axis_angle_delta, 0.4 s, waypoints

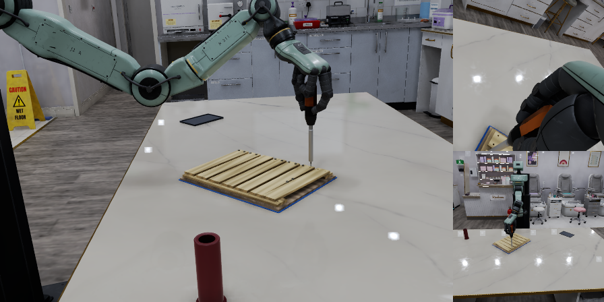R 818 122 187, 0 2 -100, 86 -51 -1, 19, tips 19 37 148, 31 73 149, 8 77 149, -13 51 67. Base. Camera 870 -999 445, -23 92 -32, 97 22 -5

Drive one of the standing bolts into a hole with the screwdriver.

position: 0.0 -0.1 -0.2; gripper: 0.4; thumb: 0.5 3.9 -1.7; index: -0.4 -2.0 -0.9; middle: -0.1 -1.7 -0.8; ring: 0.0 0.0 0.0
base: 0.0 0.0 0.0
